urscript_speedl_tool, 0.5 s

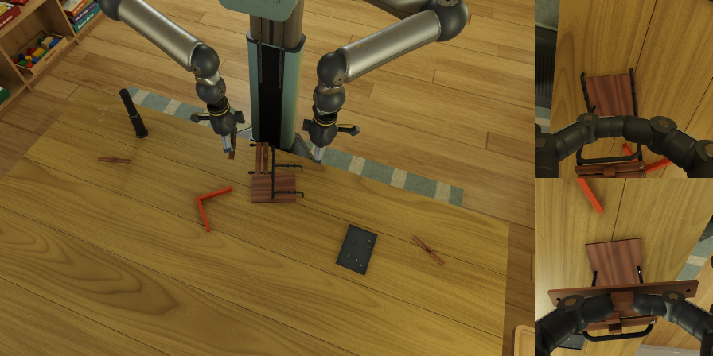R -104 910 706, 17 99 2, 5 -3 100, 13, tips 0 -17 129, 23 78 145, 0 14 129, -23 84 143. L 149 878 640, 0 100 0, -20 0 -98, 0, tips 0 7 128, 23 -81 144, 0 -4 130, -23 -80 144. Base. Camera 1143, 0 85 53, 100 0 0

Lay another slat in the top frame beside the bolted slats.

speedl(in_tool([-0.091, -0.027, 0.064, 0.00, 0.01, -0.04]), a=5) # right
rq_move(255) # right
set_thumb([0.000, 0.000, 0.000]) # right
set_index([0.000, 0.000, 0.000]) # right
set_middle([0.000, 0.000, 0.000]) # right
set_ring([0.000, 0.000, 0.000]) # right
speedl(in_tool([0.000, 0.000, 0.001, 0.00, 0.00, 0.00]), a=5) # left
rq_move(255) # left
set_thumb([0.000, 0.000, 0.000]) # left
set_index([0.000, 0.000, 0.000]) # left
set_middle([0.000, 0.000, 0.000]) # left
set_ring([0.000, 0.000, 0.000]) # left
set_base([0.000, 0.000, 0.000])
